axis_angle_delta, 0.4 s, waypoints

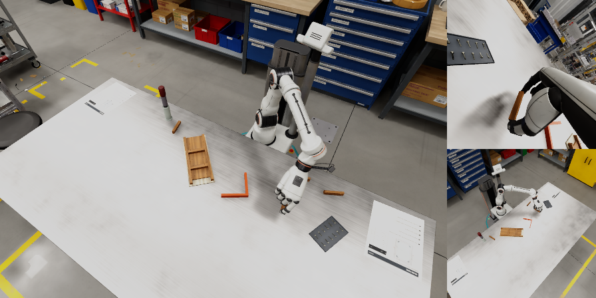R 557 321 803, 2 -19 -98, 99 12 0, 58, tips 22 12 177, 22 119 178, 9 64 89, -15 61 80, -31 60 72. Base. Camera 1155 350 1847, -53 -32 -78, -52 86 0

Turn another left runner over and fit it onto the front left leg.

position: -0.1 0.3 -0.2; rotation: -0.99 -0.13 0.01 17.2; gripper: 4.3; thumb: 0.0 1.7 -0.1; index: 0.1 -1.6 -0.1; middle: 0.0 0.0 0.0; ring: 0.0 0.0 0.0; little: 0.1 0.0 0.0
base: 0.0 0.0 0.0
